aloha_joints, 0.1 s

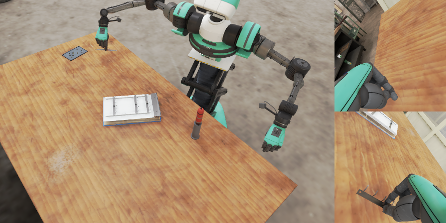R joints 104 118 -101 80 126 -66 -73, 287 -657 72, -1 -1 -100, 91 42 -1, 0, tips 16 39 125, 17 57 127, 6 44 64, -10 43 57, -21 41 52. L joints 70 79 -54 84 82 -56 4, 581 500 124, 1 0 -100, -100 0 -1, 0, tips 10 -56 118, 20 -37 118, 6 -45 63, -10 -43 56, -21 -42 51. Torso joints 178. Base. Camera 1436 392 1115, -61 -29 -74, -49 87 6
[1.224, 1.378, -0.949, 1.468, 1.423, -0.983, 0.066, 0.00, 0.010, -0.056, 0.118, 0.020, -0.037, 0.118, 0.006, -0.045, 0.063, -0.010, -0.043, 0.056, -0.021, -0.042, 0.051, 1.812, 2.055, -1.757, 1.403, 2.197, -1.154, -1.269, 0.00, 0.016, 0.039, 0.125, 0.017, 0.057, 0.127, 0.006, 0.044, 0.064, -0.010, 0.043, 0.057, -0.021, 0.041, 0.052, 0.178, 0.000, 0.000, 0.000]

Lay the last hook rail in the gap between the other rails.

[1.223, 1.379, -0.949, 1.468, 1.423, -0.982, 0.065, 0.00, 0.017, -0.066, 0.113, 0.021, -0.029, 0.113, 0.006, -0.044, 0.064, -0.010, -0.043, 0.056, -0.021, -0.041, 0.051, 1.829, 1.964, -1.761, 1.332, 2.222, -1.255, -1.393, 0.00, 0.017, 0.049, 0.122, 0.018, 0.046, 0.123, 0.006, 0.044, 0.064, -0.011, 0.042, 0.057, -0.021, 0.040, 0.053, 0.178, 0.000, 0.000, 0.000]
